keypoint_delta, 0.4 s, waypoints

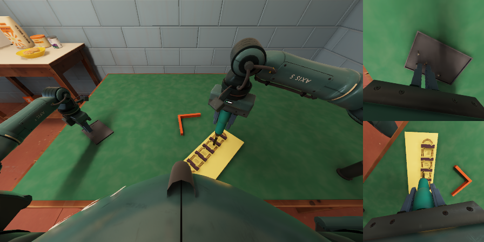R 138 308 271, 1 100 1, -86 0 50, 35. L -478 488 384, 0 100 -1, 91 0 -41, 10. Base. Head 0 48. Camera 512, 0 74 67, 100 0 0

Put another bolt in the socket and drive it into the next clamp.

R500499500471500517529500483 L500501499497501503505501499 B500500500 E499500
